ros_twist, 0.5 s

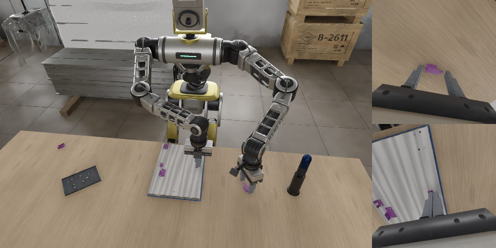R 459 91 807, 1 -1 -100, -3 100 -1, 0. L 520 296 783, 0 0 -100, -88 -48 0, 55. Base. Camera 1140 176 1590, -76 -15 -63, -17 99 -3

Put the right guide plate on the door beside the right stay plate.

right_twist: {linear: {x: 0.002, y: 0.001, z: -0.025}, angular: {x: 0.00, y: 0.00, z: 0.00}}
right_gripper: {position: 0.000}
left_twist: {linear: {x: 0.001, y: 0.002, z: -0.019}, angular: {x: 0.00, y: 0.00, z: 0.00}}
left_gripper: {position: 0.015}
cmd_vel: {linear: {x: 0.000, y: 0.000}, angular: {z: 0.000}}
